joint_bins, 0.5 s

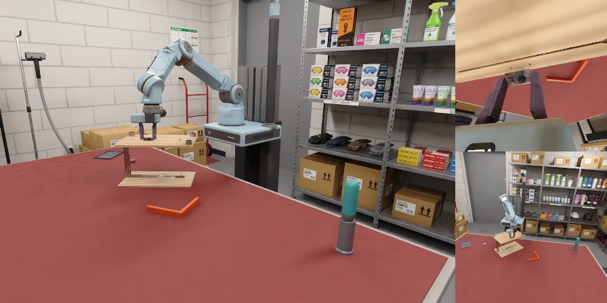R joints -1 56 32 73 -48 65 -27, 670 202 210, 5 4 -100, -72 69 0, 36. Torso joints 587. Base. Camera 1219 1221 450, -66 -71 -26, -73 68 1

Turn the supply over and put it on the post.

127 130 127 130 128 123 132 109 128 128 128 128
